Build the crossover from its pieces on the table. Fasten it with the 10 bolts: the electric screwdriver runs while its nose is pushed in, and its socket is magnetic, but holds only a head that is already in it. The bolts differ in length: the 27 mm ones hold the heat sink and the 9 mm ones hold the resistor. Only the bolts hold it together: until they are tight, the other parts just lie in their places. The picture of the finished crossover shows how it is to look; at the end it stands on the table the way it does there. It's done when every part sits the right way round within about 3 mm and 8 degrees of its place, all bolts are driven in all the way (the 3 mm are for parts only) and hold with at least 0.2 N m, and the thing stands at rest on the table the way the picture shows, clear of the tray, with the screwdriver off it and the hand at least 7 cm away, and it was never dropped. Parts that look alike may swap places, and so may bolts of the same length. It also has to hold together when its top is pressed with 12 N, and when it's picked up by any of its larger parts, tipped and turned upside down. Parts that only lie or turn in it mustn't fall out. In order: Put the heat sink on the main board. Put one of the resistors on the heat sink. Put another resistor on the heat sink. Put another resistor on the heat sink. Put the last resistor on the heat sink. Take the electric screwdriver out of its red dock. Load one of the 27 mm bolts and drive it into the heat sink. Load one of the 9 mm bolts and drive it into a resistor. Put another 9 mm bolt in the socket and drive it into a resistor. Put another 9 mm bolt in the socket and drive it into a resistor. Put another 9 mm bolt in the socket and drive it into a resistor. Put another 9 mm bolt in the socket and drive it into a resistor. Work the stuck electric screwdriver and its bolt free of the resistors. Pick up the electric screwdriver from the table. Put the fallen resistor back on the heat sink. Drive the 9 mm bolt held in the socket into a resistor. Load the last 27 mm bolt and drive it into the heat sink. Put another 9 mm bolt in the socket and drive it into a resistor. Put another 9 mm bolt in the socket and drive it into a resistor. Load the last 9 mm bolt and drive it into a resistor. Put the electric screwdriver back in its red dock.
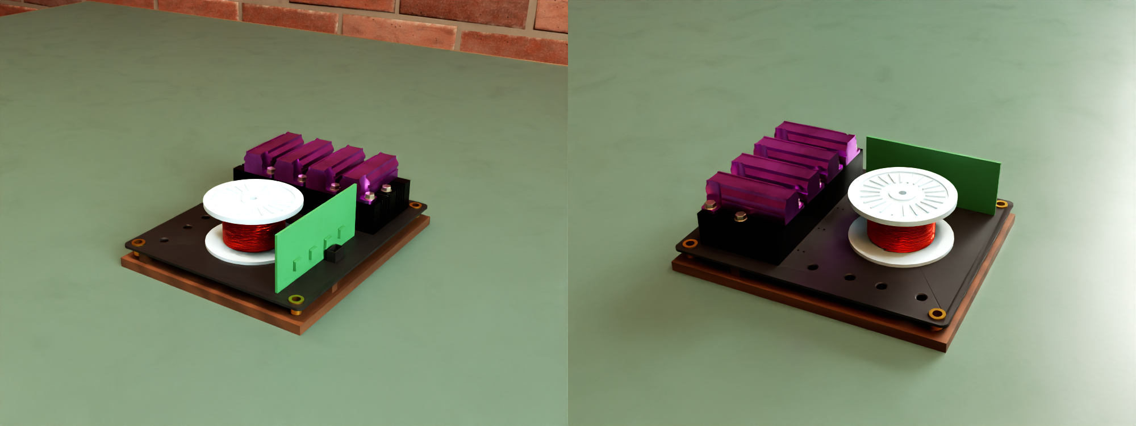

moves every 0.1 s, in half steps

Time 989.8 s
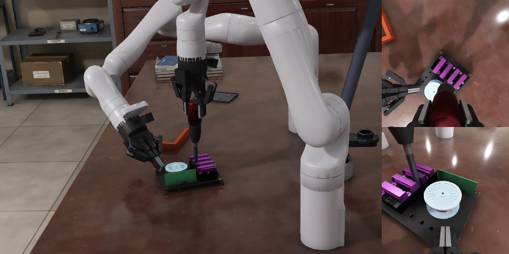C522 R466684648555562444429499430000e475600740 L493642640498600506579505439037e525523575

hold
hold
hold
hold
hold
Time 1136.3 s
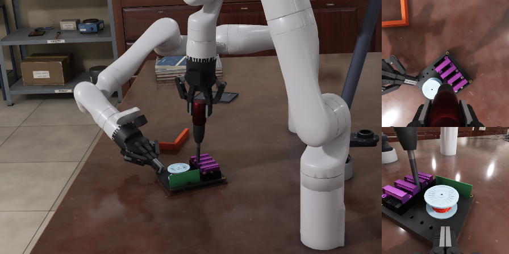C522 R466684646565547440433498426000e473615736 L496642640492599508594511467037e533520575

hold
hold
hold
R493562519 L514498500
R495562519 L510498500
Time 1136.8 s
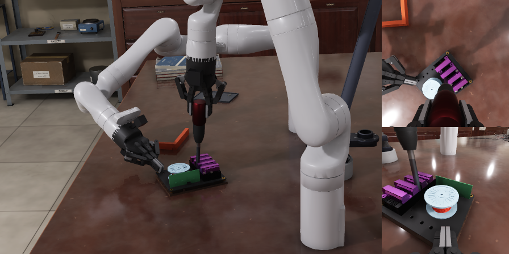C522 R466684646565547440433498426000e473615736 L496642640492599508594511467037e533520575

R497562519 L508498501503502493500
R499562518 L506496499503502493500
R499560518 L504496499
R501560518 L504496501501500494500
L506496501501500496500
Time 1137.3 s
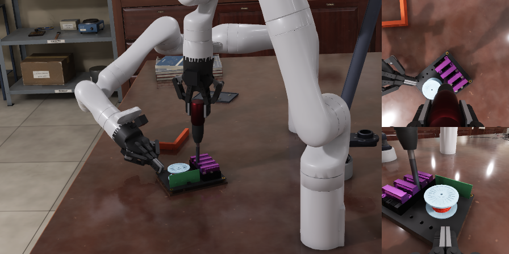C522 R466684646564548440433497426000e473614736 L495642639494599508594508466037e531521575

hold
hold
hold
hold
hold
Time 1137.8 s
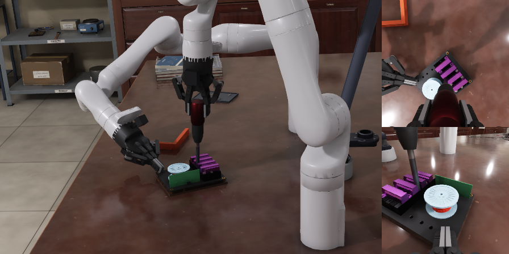C522 R466684646564549440432497426000e473614737 L495642640495600508594508467037e531521575

hold
hold
hold
hold
hold
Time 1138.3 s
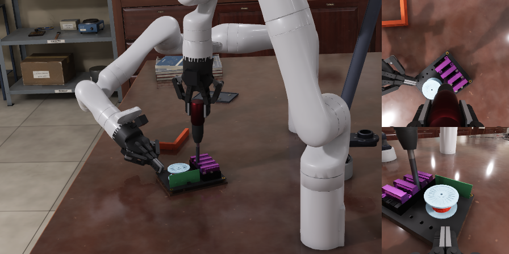C522 R466684646564549440432497426000e473614737 L495642640494600508594508467037e531521575

hold
hold
hold
hold
hold
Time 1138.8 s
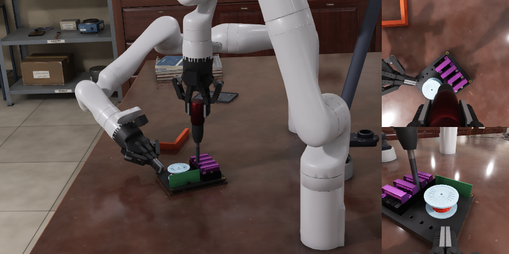C522 R466684646564549440432497426000e473614737 L495642640495600508594508467037e531521575

hold
hold
hold
hold
hold
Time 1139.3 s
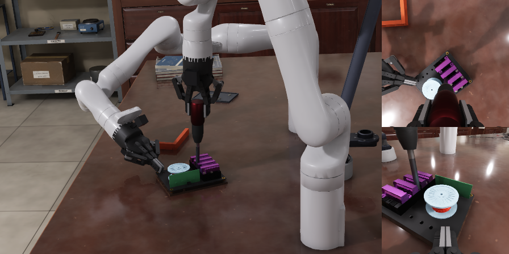C522 R466684646564549440432497426000e473614737 L495642640495600508594508467037e531521575

hold
hold
hold
hold
hold
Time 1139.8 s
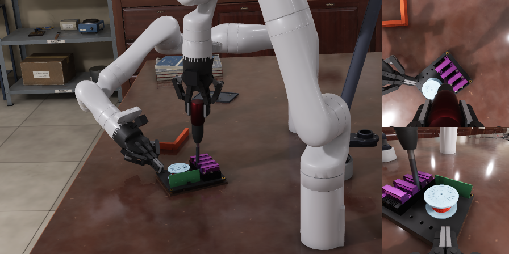C522 R466684646564549440432497426000e473614737 L495642640495600508594508467037e531521575

hold
hold
hold
hold
hold
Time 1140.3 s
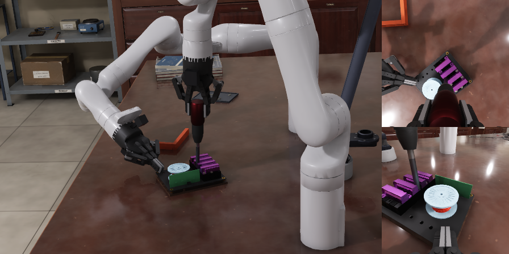C522 R466684646564549440432497426000e473614737 L495642640495600508594508467037e531521575

hold
hold
hold
L504496499
R503560518 L502494500503502495500
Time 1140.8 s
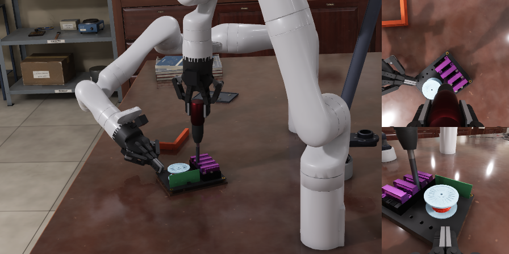C522 R466684646564549440432497426000e473614737 L494642640495600508594508466037e531521575

L500494500e489502492
R505558517 L500494502501500496500
R504558516 L500494502
R506558515 L498494500
hold
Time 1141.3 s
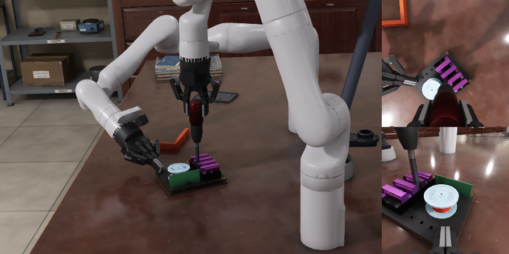C522 R466684646563549440432497426000e473613737 L494642640497600508594506466037e529521575

hold
hold
hold
hold
hold
